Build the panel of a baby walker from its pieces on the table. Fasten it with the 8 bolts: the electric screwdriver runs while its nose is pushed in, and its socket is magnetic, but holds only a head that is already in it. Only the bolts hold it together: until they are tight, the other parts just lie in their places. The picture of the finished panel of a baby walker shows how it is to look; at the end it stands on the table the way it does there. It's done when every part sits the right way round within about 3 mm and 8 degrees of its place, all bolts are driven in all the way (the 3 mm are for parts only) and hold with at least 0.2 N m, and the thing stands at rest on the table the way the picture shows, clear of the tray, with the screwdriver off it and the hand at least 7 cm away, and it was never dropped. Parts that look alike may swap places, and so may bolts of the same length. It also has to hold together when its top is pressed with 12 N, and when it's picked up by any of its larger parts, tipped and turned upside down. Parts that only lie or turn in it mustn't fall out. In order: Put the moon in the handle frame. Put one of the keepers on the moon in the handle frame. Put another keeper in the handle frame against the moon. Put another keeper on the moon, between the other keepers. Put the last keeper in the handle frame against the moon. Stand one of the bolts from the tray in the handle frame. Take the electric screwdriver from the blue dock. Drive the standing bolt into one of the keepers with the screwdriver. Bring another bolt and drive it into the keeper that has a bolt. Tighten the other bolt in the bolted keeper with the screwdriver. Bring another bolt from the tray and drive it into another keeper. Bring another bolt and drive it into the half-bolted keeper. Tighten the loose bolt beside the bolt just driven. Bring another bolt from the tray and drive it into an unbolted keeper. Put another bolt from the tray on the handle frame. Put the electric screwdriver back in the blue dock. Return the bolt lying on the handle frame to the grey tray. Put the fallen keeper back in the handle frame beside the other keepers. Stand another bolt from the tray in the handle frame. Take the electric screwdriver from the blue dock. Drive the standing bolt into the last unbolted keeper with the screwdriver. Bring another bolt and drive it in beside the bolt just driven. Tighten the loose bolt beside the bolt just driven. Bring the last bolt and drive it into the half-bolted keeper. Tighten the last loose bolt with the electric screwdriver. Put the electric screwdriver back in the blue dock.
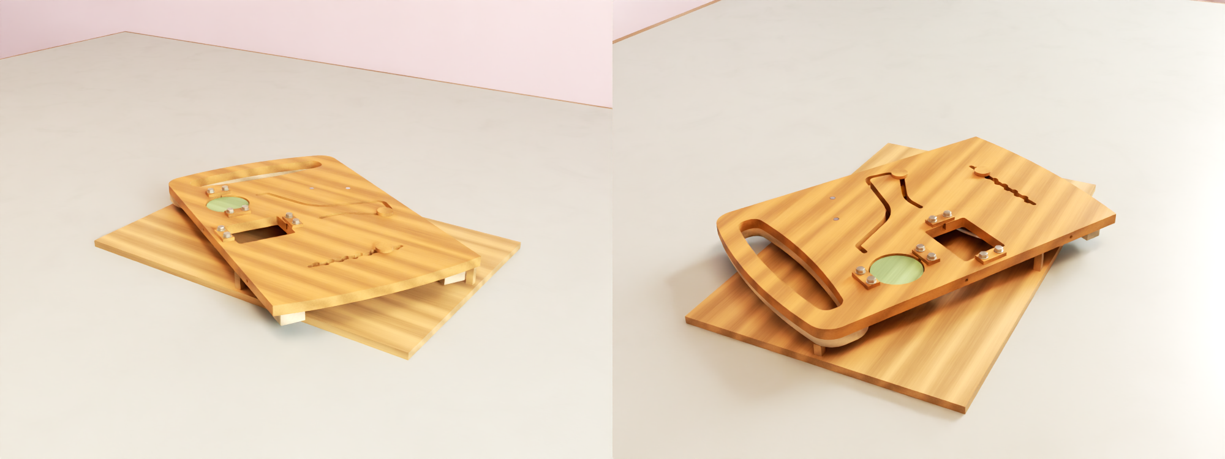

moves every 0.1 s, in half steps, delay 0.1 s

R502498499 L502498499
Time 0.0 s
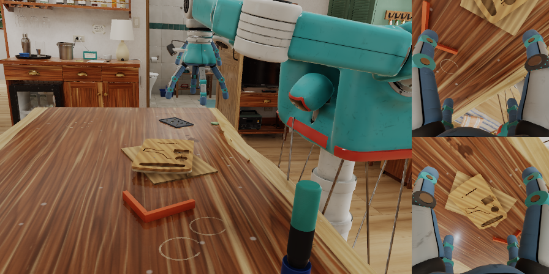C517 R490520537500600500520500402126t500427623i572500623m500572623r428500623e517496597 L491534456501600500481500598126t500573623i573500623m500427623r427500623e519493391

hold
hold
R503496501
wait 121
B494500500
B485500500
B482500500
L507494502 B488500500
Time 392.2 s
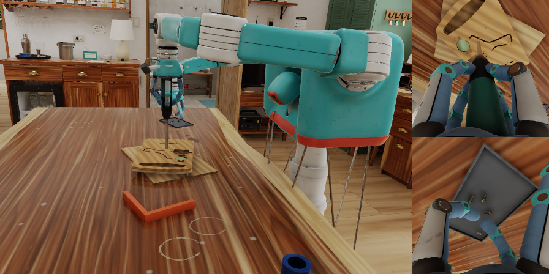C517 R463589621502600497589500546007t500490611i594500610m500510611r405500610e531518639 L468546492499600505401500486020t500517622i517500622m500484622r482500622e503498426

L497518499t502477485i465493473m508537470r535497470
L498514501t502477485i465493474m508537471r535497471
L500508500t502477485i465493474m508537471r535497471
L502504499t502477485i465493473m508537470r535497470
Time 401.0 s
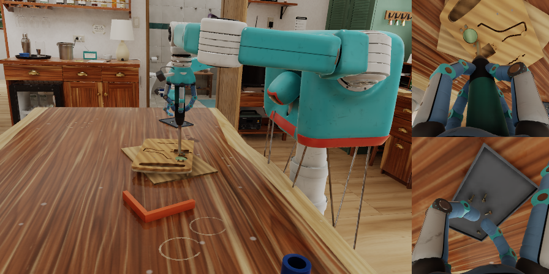C517 R463589621502600497589500546007t500490611i594500610m500510611r405500610e531518639 L478551495499600505401500486020t500518622i517500622m500484622r482500622e503500424

Lt502477485i464493472m508536471r535497470
Lt502477485i464493472m508537470r535497470
L501500504t502477485i465493473m508537470r535497471
L503498508t502477486i465493474m508537471r535497471
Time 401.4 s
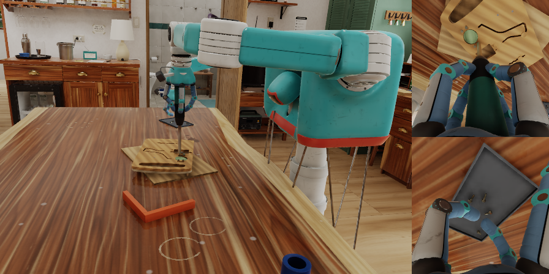C517 R463589621502600497589500546007t500490611i594500610m500510611r405500610e531518639 L478551494499600506401500486020t500518622i517500622m500484622r482500622e503500423

L503498509t502477485i466492474m508536471r535497470
L501498508t502477485i465492474m508536471r535497471
L502498506t502477485i466492475m508536471r535497471
L503498501t502477485i467492476m508537470r535497470
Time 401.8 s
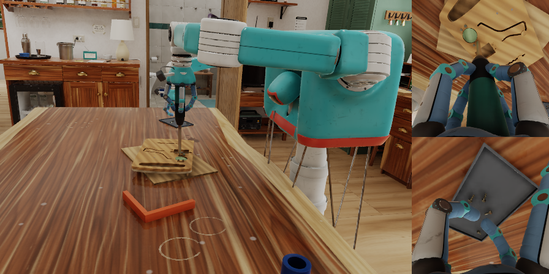C517 R463589621502600497589500546007t500490611i594500610m500510611r405500610e531518639 L478551496500600505401500486020t500518622i517500622m500484622r482500622e503500425

L501498497t502477485i467492476m508537470r535497470
L501496496t502477485i466492474m508536471r535497470
Lt502477485i465493473m508536471r535497470
Lt502477486i464493473m508536471r535497471
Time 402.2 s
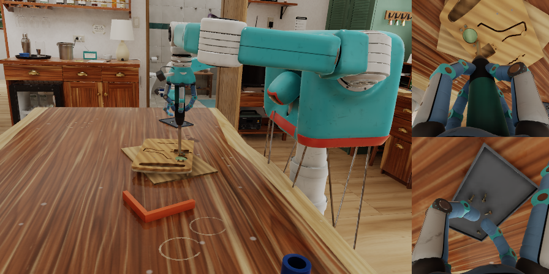C517 R463589621502600497589500546007t500490611i594500610m500510611r405500610e531518639 L478551495500600505401500486020t500518622i517500622m500484622r482500622e503500425

Lt502477486i465493474m508537471r535497471
Lt502477485i466492474m508537470r535497470
Lt502477485i465493474m508537471r535497471e500490500
L502498499t502477485i465493473m508536471r535497470
L502500499t502477485i466492474m508536471r535497470
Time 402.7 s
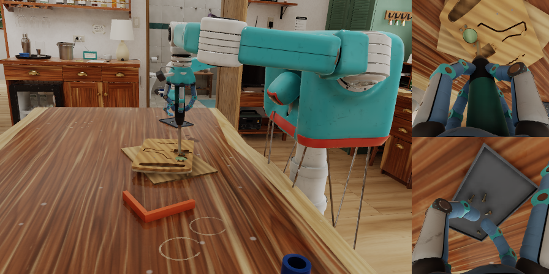C517 R463589621502600497589500546007t500490611i594500610m500510611r405500610e531519639 L478551495500600505401500486020t500518622i517500622m500484622r482500622e503499425

L502500499t502477486i466492475m508537471r535497471
L502502499t502477485i466492474m508537470r535497470
L502504499t502477486i465493474m508536471r535497471
Lt502477485i465493474m508536471r535497471
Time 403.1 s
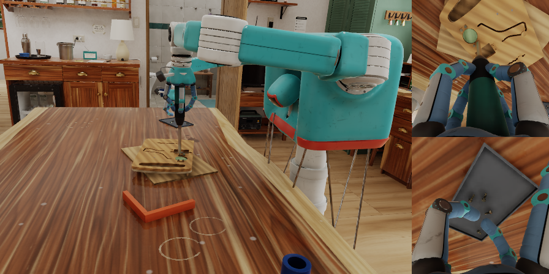C517 R463589621502600497589500546007t500490611i594500610m500510611r405500610e531519639 L478551495499600505401500486020t500518622i517500622m500484622r482500622e503499424

L502504499t502477485i466492474m508536471r535497471
Lt502477485i466492474m508537470r535497470
Lt502477485i466492474m508537471r535497471
L503504501t502477485i465493474m508536471r535497471
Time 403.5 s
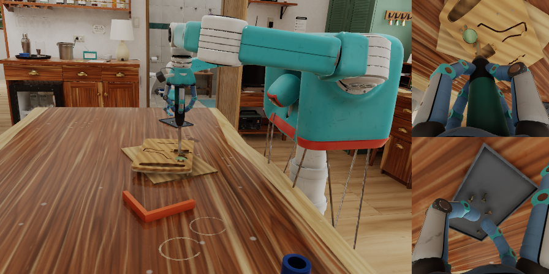C517 R463589621502600497589500546007t500490611i594500610m500510611r405500610e531519639 L478552495499600506401500486020t500518622i517500622m500484622r482500622e503499424

Lt502477485i465493474m508536471r535497471
L502504499t502477485i466492475m508536471r535497471
L502504499t502477485i466492475m508537471r535497471
Lt502477486i466492475m508537471r535497471
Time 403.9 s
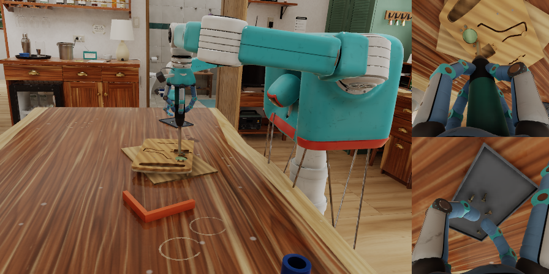C517 R463589621502600497589500546007t500490611i594500610m500510611r405500610e531519639 L478552495499600505401500486020t500518622i517500622m500484622r482500622e503499424

L502504499t502477485i465493474m508536471r535497471
L502506499t502477485i465493474m508536471r535497471
Lt502477485i466492474m508536471r535497471
Lt502477485i466492475m508537471r535497471
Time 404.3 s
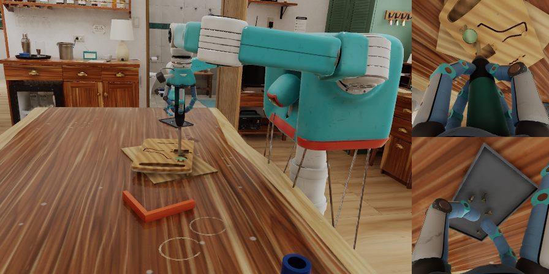C517 R463589621502600497589500546007t500490611i594500610m500510611r405500610e531519639 L478552495499600505401500486020t500518622i517500622m500484622r482500622e503500424

Lt502477486i466492475m508537471r535497471
Lt502477485i465493474m508536471r535497471
Lt502477485i465493474m508536471r535497471
Lt502477485i466493474m508536471r535497471
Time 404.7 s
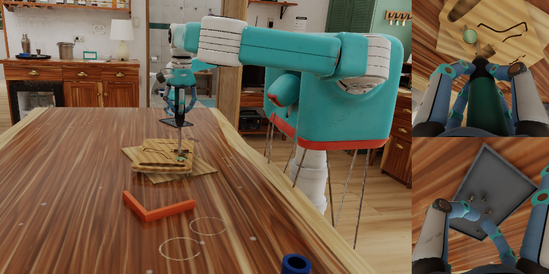C517 R463589621502600497589500546007t500490611i594500610m500510611r405500610e531519639 L478552495499600505401500486020t500518622i517500622m500484622r482500622e503500424

L502506499t502477486i466492475m508537471r535497471
Lt502477485i466493474m508537471r535497471
Lt502477485i465493474m508536471r535497471
Lt502477485i465493474m508536471r535497471
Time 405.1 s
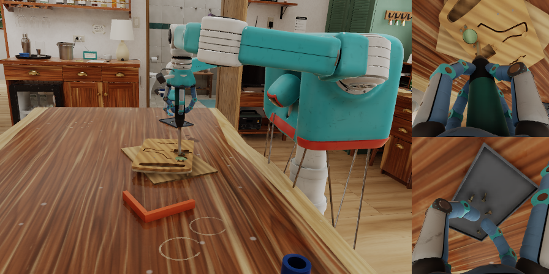C517 R463589621502600497589500546007t500490611i594500610m500510611r405500610e531519639 L478552495499600506401500486020t500518622i517500622m500484622r482500622e503500424

Lt502477485i466492475m508536471r535497471
Lt502477486i466492475m508536471r535497471
L500506500t502477485i466493474m508537471r535497471
Lt502477485i465493474m508537471r535497471
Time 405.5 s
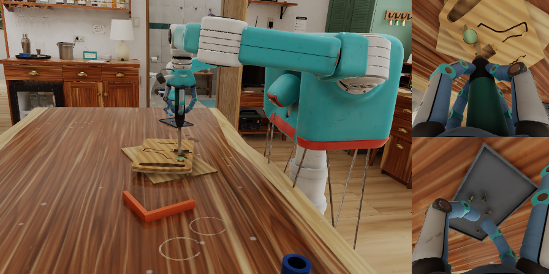C517 R463589621502600497589500546007t500490611i594500610m500510611r405500610e531519639 L478553495499600506401500486020t500518622i517500622m500484622r482500622e503500424

Lt502477485i466493474m508536471r535497470
Lt502477485i466492475m508536471r535497471
Lt502477485i466492475m508536471r535497471
Lt502477485i466493474m508536471r535497471
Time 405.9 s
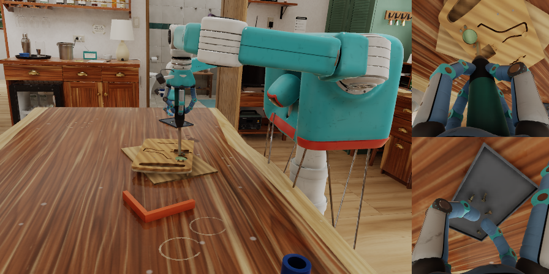C517 R463589621502600497589500546007t500490611i594500610m500510611r405500610e531519639 L478553495499600505401500486020t500518622i517500622m500484622r482500622e503500424

L502506499t502477485i466492475m509535474r535497471
Lt502477486i466492475m508536472r535497471
Lt502477485i466492475m508536471r535497471
Lt502477485i466492474m508536471r535497470
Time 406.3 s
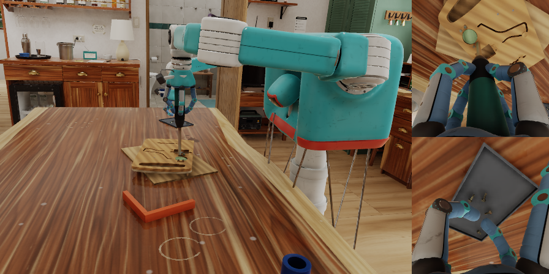C517 R463589621502600497589500546007t500490611i594500610m500510611r405500610e531519639 L478553495499600506401500486020t500518622i517500622m500484622r482500622e503500424

Lt502477486i466492475m508536472r535497471
Lt502477486i466492475m508536472r535497471e501496502
Re500500500 Lt502477486i466492475m508536472r535497471
L502504499t502477485i465493474m508536471r535497470e501500502
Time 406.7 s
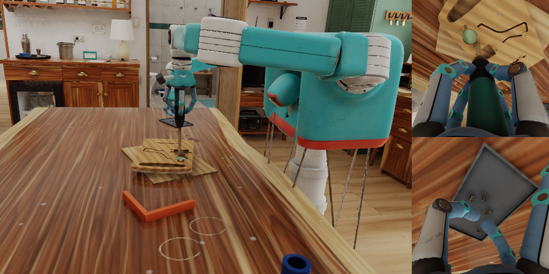C517 R463589621502600497589500546007t500490611i594500610m500510611r405500610e531518639 L478552495499600506401500486020t500518622i517500622m500484622r482500622e503499424

Re501506502 L502498499498496501500t502477486i466492475m508536472r535497471
L501492502500496500500t500473482i465500472m500536471r537500471e501492502
L502494499500496500500
L502490499500496500500
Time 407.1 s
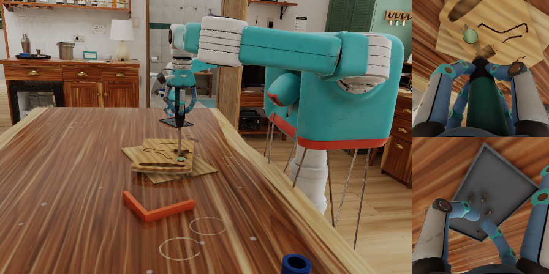C517 R463590621502600497589499546007t500490611i594500610m500510611r405500610e531519639 L478552495499600505401500483020t500517622i517500622m500484622r482500622e503499425

hold
L500490500r538500470
L502488499
hold
